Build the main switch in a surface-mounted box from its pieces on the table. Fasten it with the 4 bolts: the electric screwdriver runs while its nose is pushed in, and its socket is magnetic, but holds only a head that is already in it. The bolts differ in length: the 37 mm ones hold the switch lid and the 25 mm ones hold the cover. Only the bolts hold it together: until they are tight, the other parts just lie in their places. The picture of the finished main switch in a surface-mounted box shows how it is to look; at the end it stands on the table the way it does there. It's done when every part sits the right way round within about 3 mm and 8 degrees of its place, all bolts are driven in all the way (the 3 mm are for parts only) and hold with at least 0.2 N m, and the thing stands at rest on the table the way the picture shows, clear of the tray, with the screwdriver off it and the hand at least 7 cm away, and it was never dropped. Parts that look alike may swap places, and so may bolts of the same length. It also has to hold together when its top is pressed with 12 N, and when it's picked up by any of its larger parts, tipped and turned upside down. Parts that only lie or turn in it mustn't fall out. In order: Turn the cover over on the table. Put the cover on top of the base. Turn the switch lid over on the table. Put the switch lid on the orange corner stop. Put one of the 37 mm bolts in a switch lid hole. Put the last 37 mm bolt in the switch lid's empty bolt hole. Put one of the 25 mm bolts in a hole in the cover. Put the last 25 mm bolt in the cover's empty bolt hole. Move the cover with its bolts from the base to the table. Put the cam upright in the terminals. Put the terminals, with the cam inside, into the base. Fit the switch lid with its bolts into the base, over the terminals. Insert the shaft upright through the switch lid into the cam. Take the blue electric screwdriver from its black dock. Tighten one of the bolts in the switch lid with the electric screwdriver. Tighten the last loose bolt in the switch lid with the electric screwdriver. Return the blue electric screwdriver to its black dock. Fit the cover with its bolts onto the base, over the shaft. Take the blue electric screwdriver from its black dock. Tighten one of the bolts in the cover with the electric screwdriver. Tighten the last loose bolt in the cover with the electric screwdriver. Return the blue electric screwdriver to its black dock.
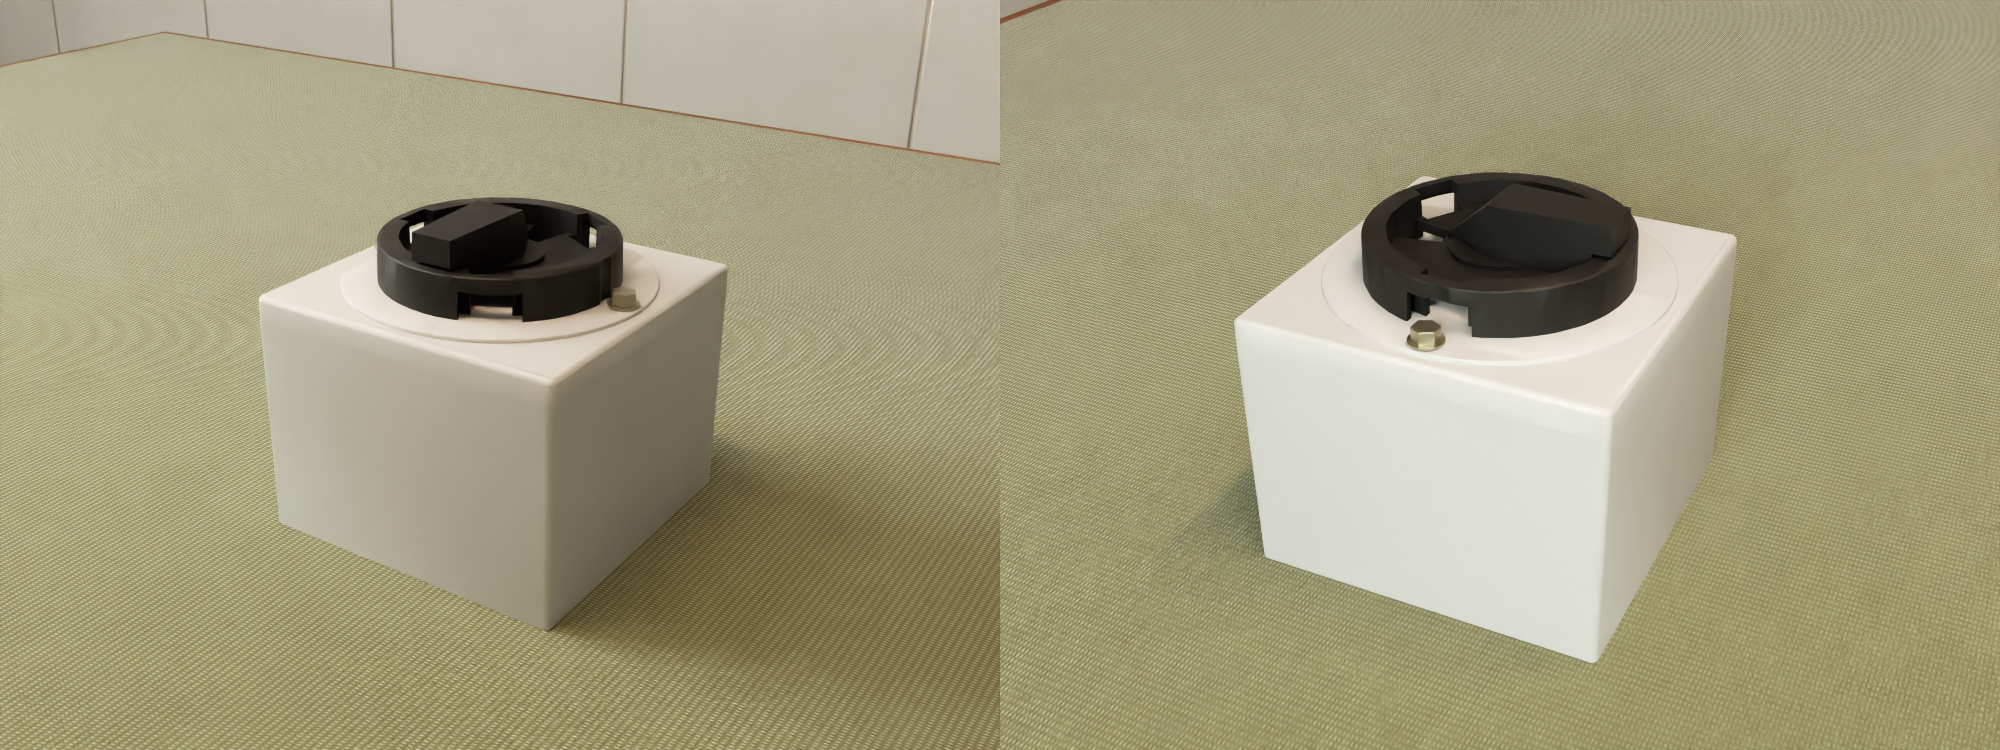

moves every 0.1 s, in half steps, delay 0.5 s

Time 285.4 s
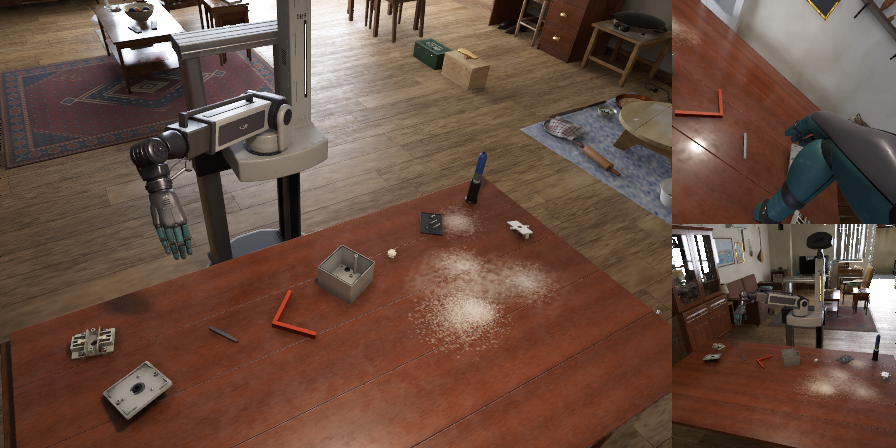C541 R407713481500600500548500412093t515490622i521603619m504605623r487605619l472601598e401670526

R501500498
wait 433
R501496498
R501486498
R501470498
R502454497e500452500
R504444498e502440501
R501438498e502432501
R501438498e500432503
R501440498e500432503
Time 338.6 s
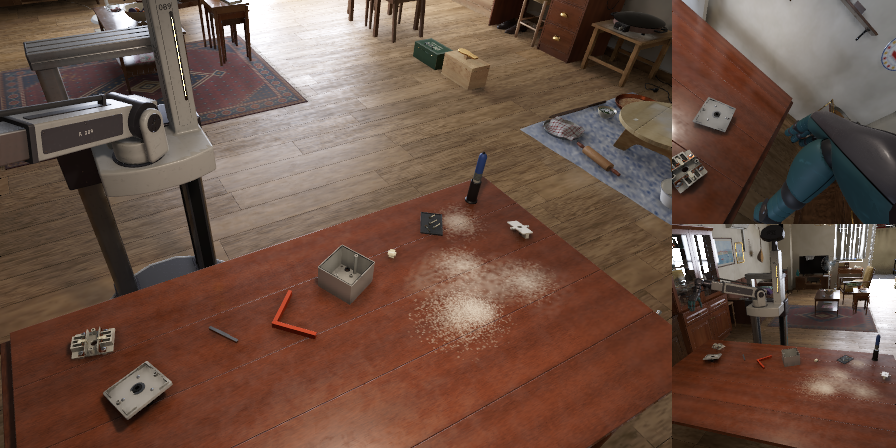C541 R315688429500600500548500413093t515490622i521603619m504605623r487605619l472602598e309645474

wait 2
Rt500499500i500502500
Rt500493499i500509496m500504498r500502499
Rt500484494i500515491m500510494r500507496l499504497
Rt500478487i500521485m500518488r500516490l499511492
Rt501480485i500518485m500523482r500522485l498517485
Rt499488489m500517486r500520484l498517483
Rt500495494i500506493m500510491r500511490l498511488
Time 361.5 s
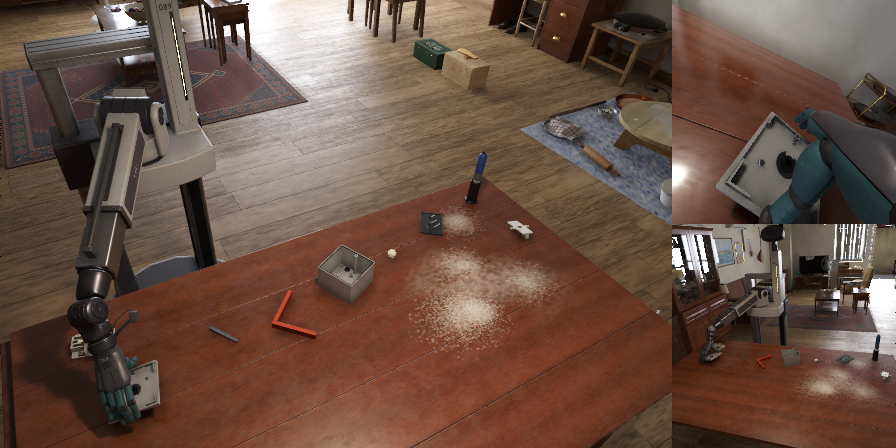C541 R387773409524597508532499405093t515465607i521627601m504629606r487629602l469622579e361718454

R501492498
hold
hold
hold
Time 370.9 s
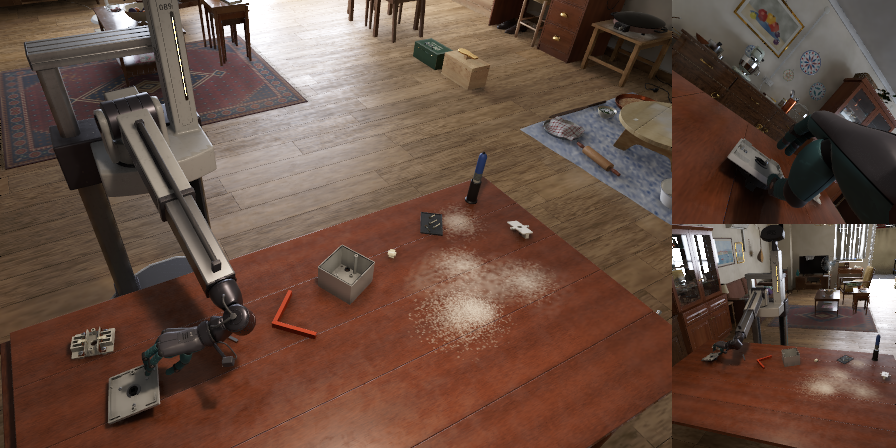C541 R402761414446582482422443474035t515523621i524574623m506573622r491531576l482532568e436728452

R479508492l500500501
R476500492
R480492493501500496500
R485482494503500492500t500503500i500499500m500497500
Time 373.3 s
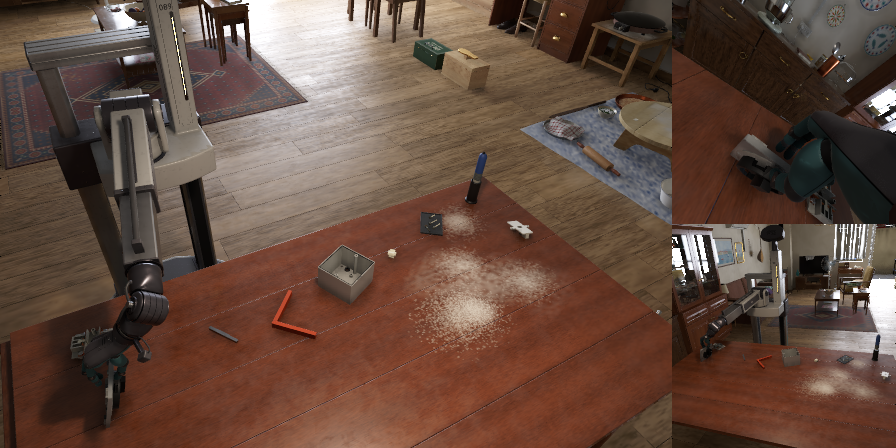C541 R374753404497600499405497469021t515531621i524568623m506566622r492529571l483531563e395700440

R471500489507500480500
R473502490505500479500
R477504491506500477500
R480504493506500477500t500497500i500503500m500503500
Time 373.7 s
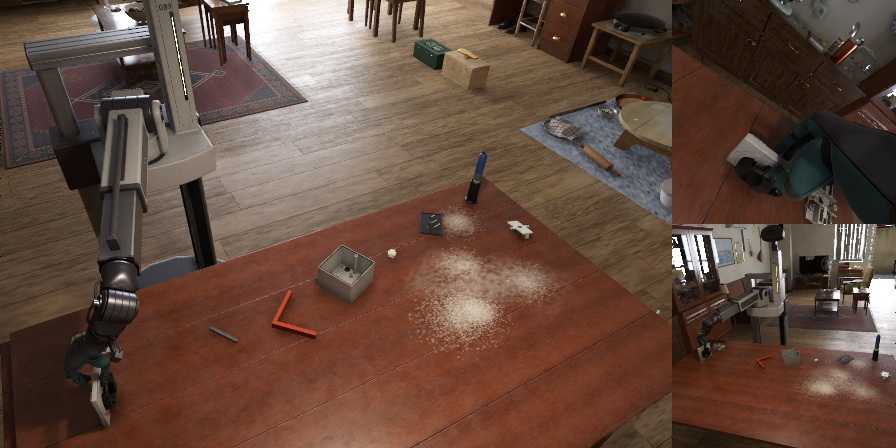C541 R368752402509600503405509469018t515532621i524566623m506564622r492530572l483531564e383696437

R485504494508500479500
R486504495508500479500
R486504495507500480500t500497500i500503500m500503500
R486504495505500484500
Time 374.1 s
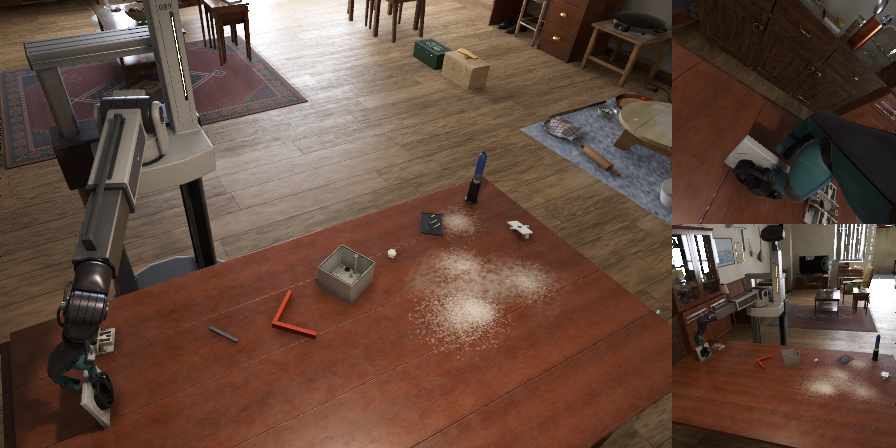C541 R363752400526596509409527470022t515529621i524566623m506566622r491532578l481533570e372694433

R485506494504500488500t500496500i500503500m500503500
R485506494503500490500
R486506495503500490500t500496500i500503500m500503500
R488506496503500490500
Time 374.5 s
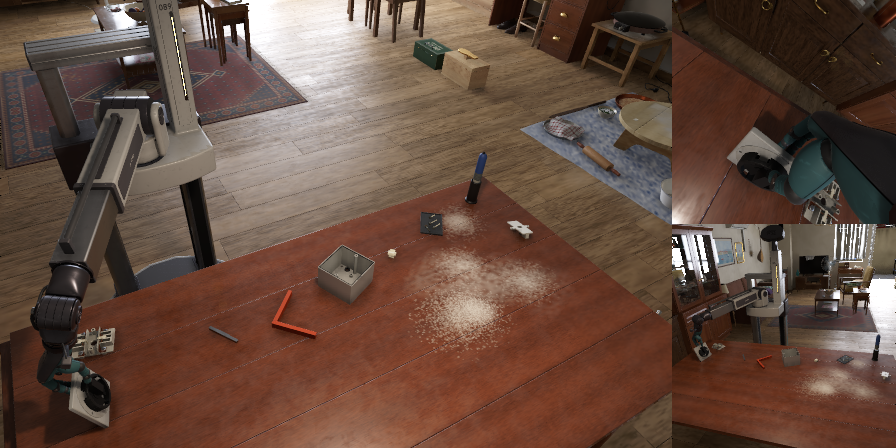C541 R360753400539591513413541472028t515526621i524569623m506569622r491532578l481533570e363693429

R486508495504500491500t500497500i500503500m500504500
R486508495504500491500m500502500
R488510496504500491500t500496500i500503500m500504500
R488510496501500491500t500498500m500502500
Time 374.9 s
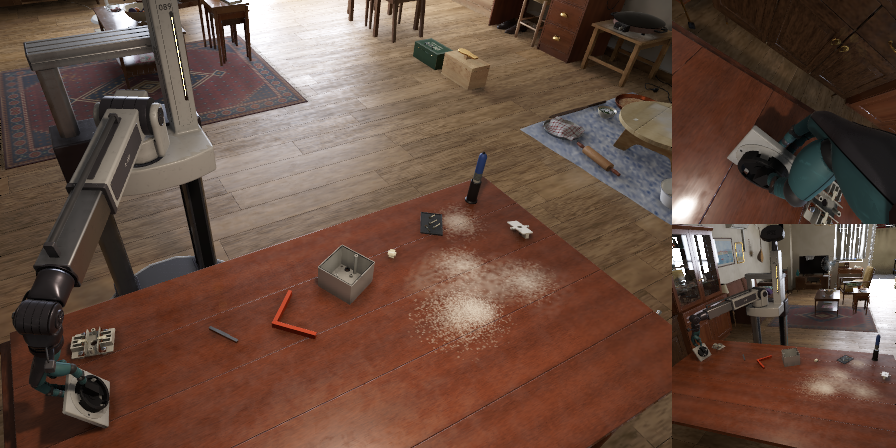C541 R358754399546587515417549473035t515522621i524573623m506572622r491532578l481533570e356694427

R489512495503500490500t500496500i500504500m500504500
R489512495504500491500m500502500
R488514496504500491500t500495501i500505500m500504501
R488514496501500491500
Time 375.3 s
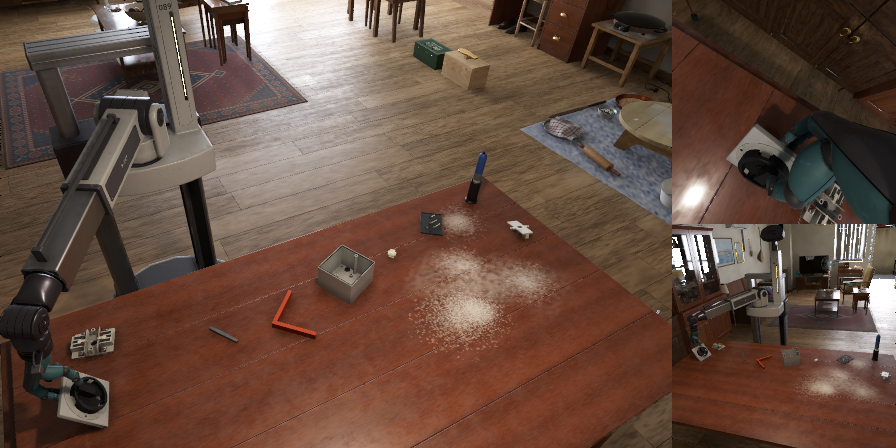C541 R355756398553583518421556474043t515519621i524577623m506577623r491532578l481533570e350696425

R486516495501500491500t500494500i500506499m500506500
R489516495503500492500t500495500i499506500
R489518495503500492500
R489518495502500494500
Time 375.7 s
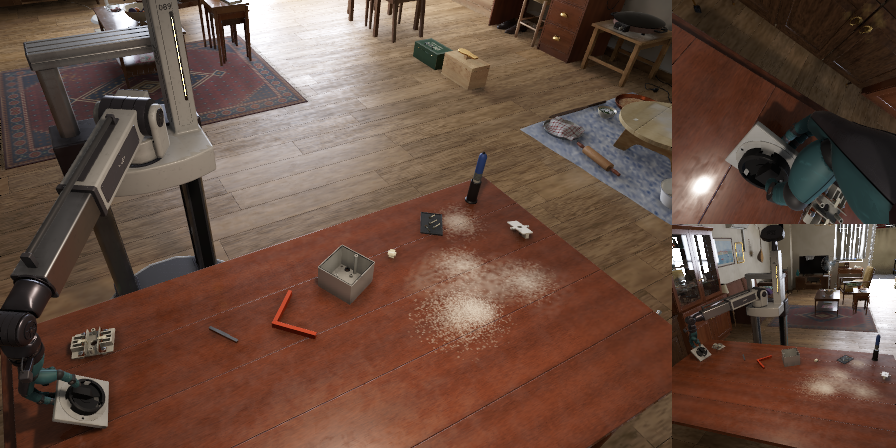C541 R353758397558579519425561475050t515515622i524582623m506580623r491532578l481533570e345698422

R488518496502500494500i500499500
R490518497i500497500
R492520497501500496500
R492520497501500496500i500497500
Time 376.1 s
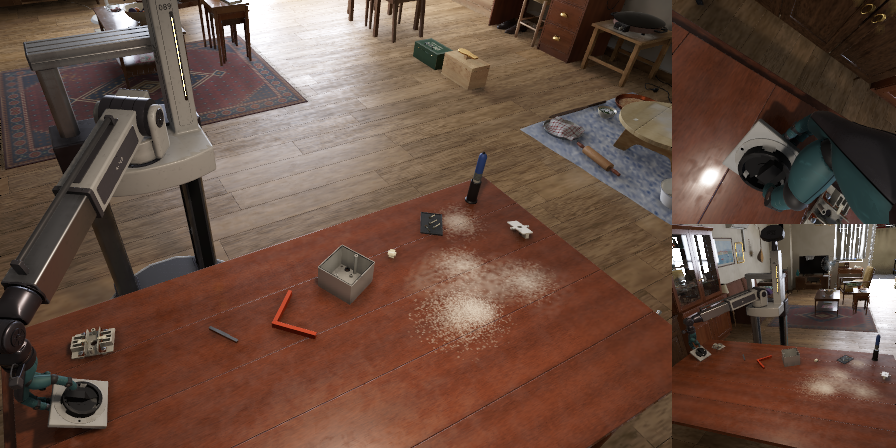C541 R350761396563575521429566476063t515510622i523590623m507586623r491532578l481533570e340702421

R492518497502500497500i500496500
R492518497502500497500
R492518497501500496500
R491516496501500496500i501498501
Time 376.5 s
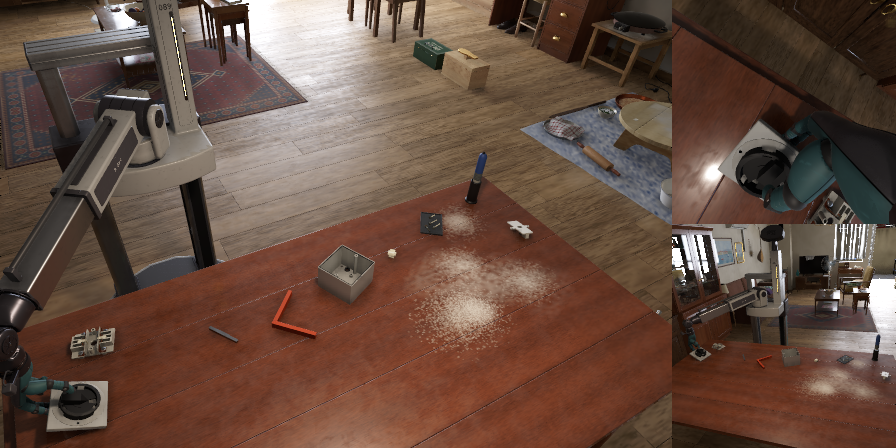C541 R348765396566572522431569477064t515509622i523589623m507586623r491532578l481533570e336706419

R486510495
R485504494
R482502494i500498500
R484502495
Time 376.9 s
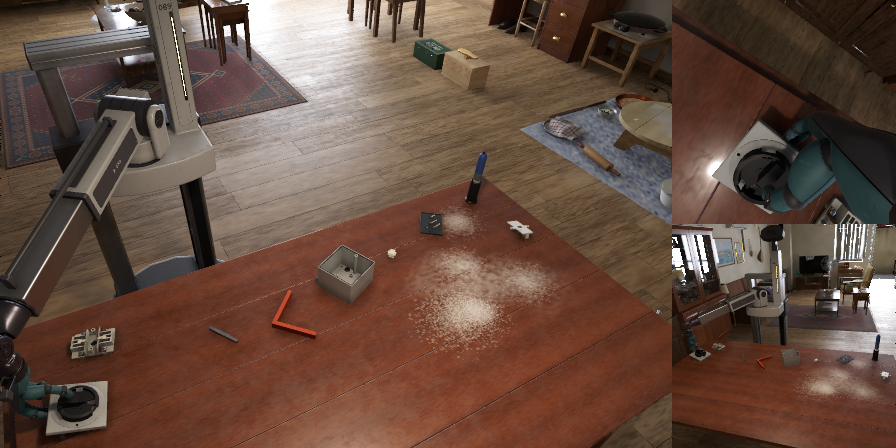C541 R346769395568570522434571478062t515509622i523586622m507586623r491532578l481533570e333709418

R486500495
R492500494i499501500
hold
hold
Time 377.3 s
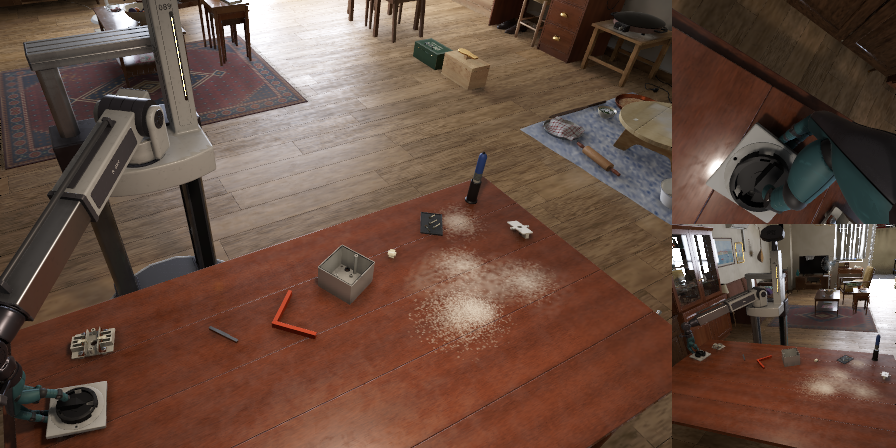C541 R342771394569569523434572478061t515509622i524585623m507586623r491532578l481533570e329711416

Ri500501500
hold
hold
hold
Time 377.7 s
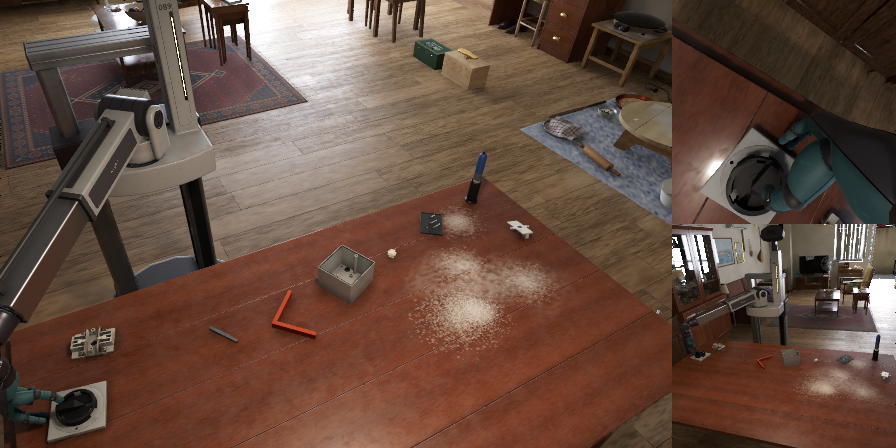C541 R341771393568569523434572478062t515509622i523586623m507586623r491532578l481533570e328711416

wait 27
R500498500
R500486500
R500472500
R503454500499500504500
R507444500499500509500t500497500i500502500m500503500
R516454505495498521500t500496500i500504499m500504500
R524476508494498533500t500498500i500502500m500502500
R530492507493498537500t500496500i500504499m500504500
